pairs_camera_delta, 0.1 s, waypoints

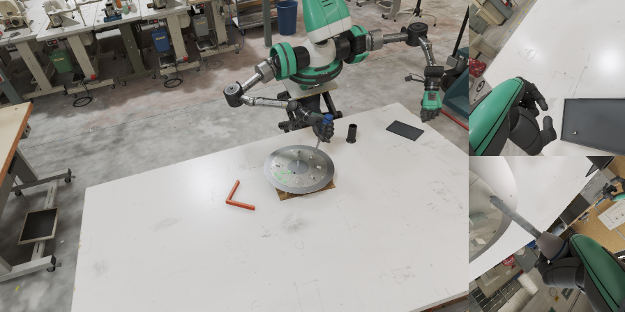R 399 -69 1363, 16 70 -70, 95 9 31, 0, tips 35 64 102, 20 37 69, 5 36 69, -9 32 64, -21 30 62. L 883 -169 1513, 12 74 66, 26 -66 70, 2, tips 17 -34 106, 18 -60 108, 6 -43 74, -10 -41 65, -21 -39 60. Base. Camera 1064, -13 -74 -66

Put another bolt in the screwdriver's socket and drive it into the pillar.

R: position x=-32 y=-12 z=-18 rotation rx=+2.3 ry=+8.5 rz=-9.9 thumb thumb_x=-1 thumb_y=+2 thumb_z=-1 index index_x=+1 index_y=+6 index_z=-13 middle middle_x=+0 middle_y=+7 middle_z=-12 ring ring_x=-1 ring_y=+10 ring_z=-9 little little_x=+1 little_y=+9 little_z=-14 | L: position x=+1 y=+0 z=+1 rotation rx=+0.0 ry=+0.4 rz=+0.0 grip=+1 thumb thumb_x=+0 thumb_y=+0 thumb_z=+0 index index_x=+0 index_y=+0 index_z=-1 middle middle_x=+0 middle_y=+0 middle_z=+0 ring ring_x=+0 ring_y=+0 ring_z=+0 little little_x=+0 little_y=+0 little_z=-1 | base forward=-1 left=+0 turn_left=+0.0
